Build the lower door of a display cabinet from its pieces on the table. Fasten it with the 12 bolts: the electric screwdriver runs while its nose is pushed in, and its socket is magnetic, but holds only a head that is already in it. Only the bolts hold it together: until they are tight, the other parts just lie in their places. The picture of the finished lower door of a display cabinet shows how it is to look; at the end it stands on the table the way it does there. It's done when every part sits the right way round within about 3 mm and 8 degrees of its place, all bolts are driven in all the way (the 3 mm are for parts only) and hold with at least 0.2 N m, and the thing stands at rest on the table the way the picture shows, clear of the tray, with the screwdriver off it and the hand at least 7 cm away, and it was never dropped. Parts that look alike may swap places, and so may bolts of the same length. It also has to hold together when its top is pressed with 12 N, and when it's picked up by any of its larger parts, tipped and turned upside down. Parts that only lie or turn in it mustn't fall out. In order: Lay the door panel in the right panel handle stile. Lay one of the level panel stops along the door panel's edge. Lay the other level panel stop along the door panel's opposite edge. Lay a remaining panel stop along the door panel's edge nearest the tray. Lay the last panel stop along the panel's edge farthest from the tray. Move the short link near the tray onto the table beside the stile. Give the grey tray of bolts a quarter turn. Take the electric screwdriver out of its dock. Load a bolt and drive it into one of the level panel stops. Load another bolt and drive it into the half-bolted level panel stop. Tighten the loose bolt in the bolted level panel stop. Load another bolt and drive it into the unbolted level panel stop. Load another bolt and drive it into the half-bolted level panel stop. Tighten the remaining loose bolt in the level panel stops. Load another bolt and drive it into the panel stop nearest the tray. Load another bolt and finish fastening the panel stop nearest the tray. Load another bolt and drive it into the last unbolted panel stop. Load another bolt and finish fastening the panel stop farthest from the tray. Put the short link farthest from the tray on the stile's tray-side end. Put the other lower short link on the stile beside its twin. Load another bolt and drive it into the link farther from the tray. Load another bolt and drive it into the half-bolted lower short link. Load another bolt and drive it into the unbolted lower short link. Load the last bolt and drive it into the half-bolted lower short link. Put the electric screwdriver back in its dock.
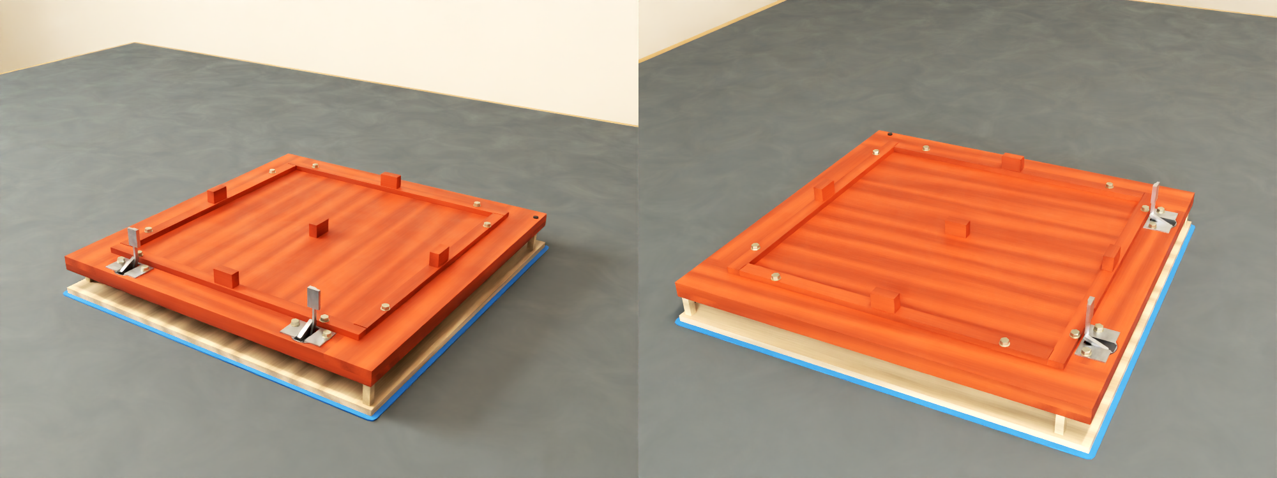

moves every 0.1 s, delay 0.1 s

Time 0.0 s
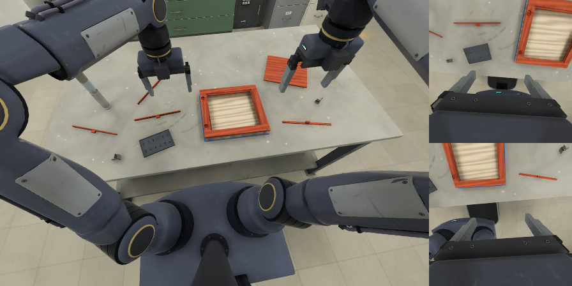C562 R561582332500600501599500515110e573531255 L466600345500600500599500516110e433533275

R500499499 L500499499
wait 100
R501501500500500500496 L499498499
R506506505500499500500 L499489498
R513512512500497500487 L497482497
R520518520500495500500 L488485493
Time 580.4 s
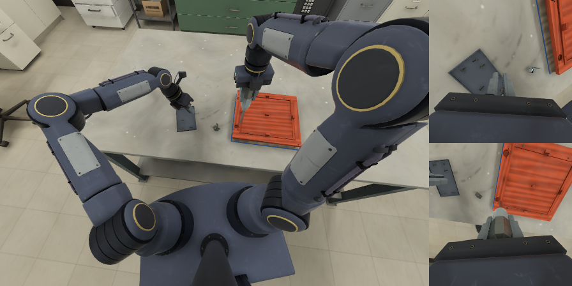C563 R531616352500600500599500514034e548529281 L472660370532595504570480432010e401585311

L485502495506529516500
L485502494504529516500e509497506
L485501494503530516500
L486502494502528515500
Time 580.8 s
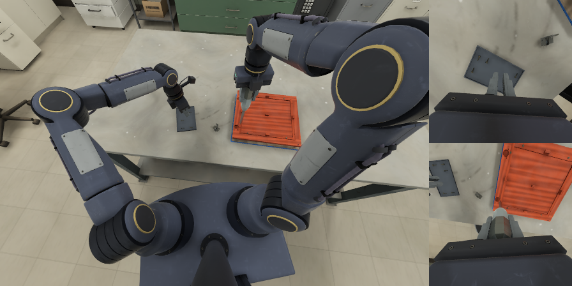C563 R531617352500600501599500514034e548529281 L465662368510600501536497407010e406583314

L489506496501521511500
L493510497500514507500
L496514498
L499514499500502501500
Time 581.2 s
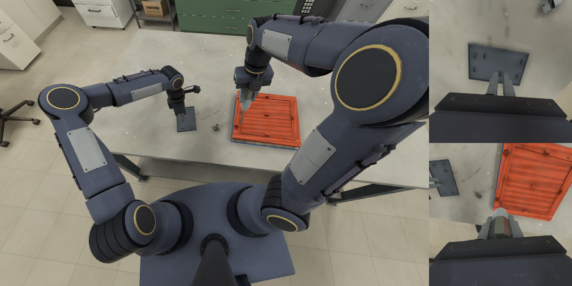C563 R531617352500600501599500514034e547529281 L462667367501600500519500402010e408583315

L500509499500500501500
hold
L500499499
hold
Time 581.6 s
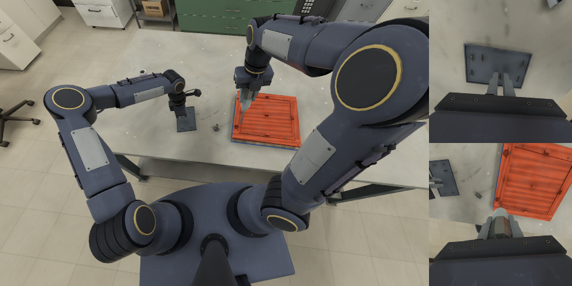C563 R531617352500600501599500514034e547529281 L462668367500600500519500402010e409584316

hold
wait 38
R500501498 L500502499
R501506497 L500507499500501500500
R501510497 L500510499e499510502
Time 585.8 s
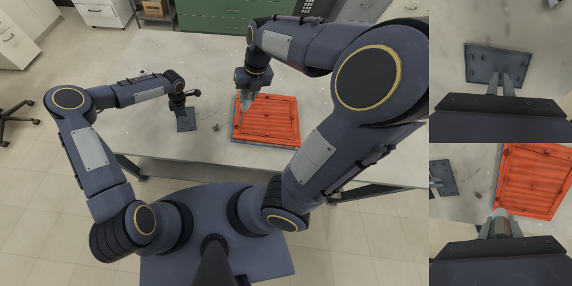C563 R531618352500600500599500514034e547529281 L462670367500600500519500402010e409585316

R501509498 L500509499
R501506499 L500506499500500500490
R500503499
R500502499
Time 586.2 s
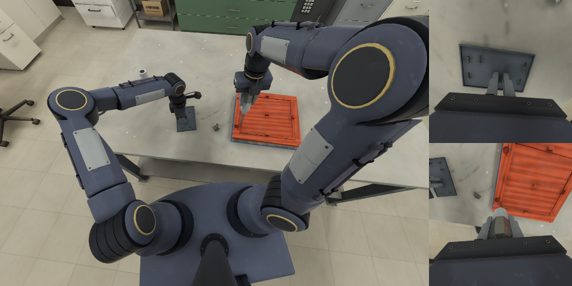C563 R531622352500600501599500514034e547529282 L462672367500600500518500402010e408587317

hold
hold
R500499501
hold
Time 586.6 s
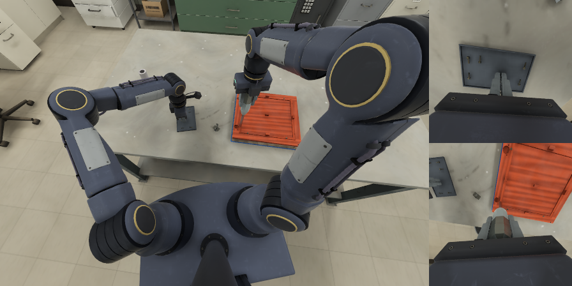C563 R532622352500600500599500514034e546529283 L462672367500600500518500402001e409587317

R499498499
hold
R500498496501500500500
hold
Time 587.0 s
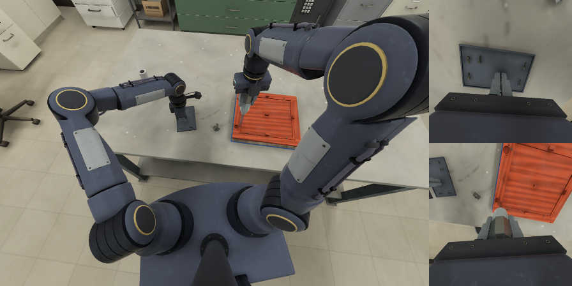C563 R531622352500600501599499514034e546529282 L462672367500600500518500402001e409587317

R502498498
R503498500
R502499501
R500499501
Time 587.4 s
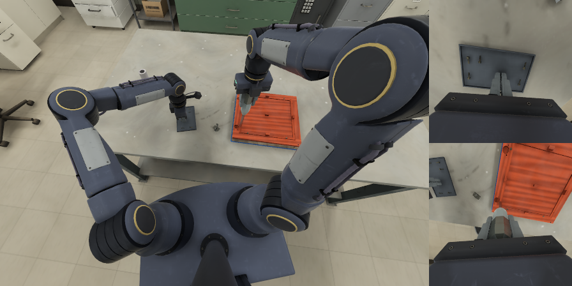C563 R532622352500600501599500514034e547529282 L462672367500600500518500402001e409587317

R499498500500500499500
R498498499
R499498498
hold
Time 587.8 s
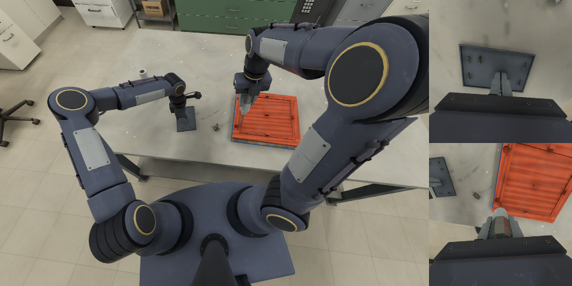C563 R531622352500600501599499514034e546529283 L462672367500600500518500402001e409587317

R501499498
R501500499
hold
hold
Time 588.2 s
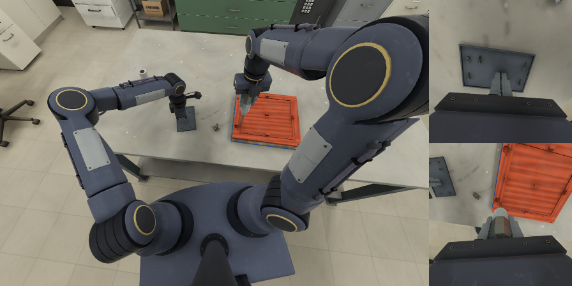C563 R532623352500600501599500514034e547529283 L462672367500600500518500402001e409587317

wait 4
R500499499
R500500499
R500501499
hold
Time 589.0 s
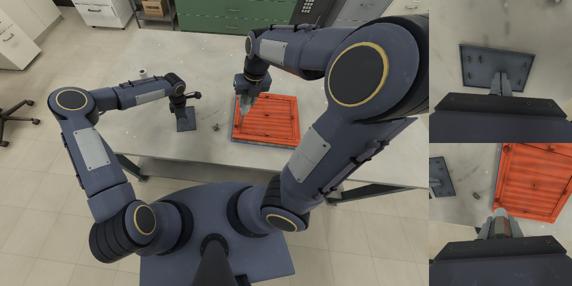C563 R532623352500600501599500514034e546529283 L462672367500600500518500402001e409587317

R500499499
R500499499
hold
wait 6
R500499499 L500494500
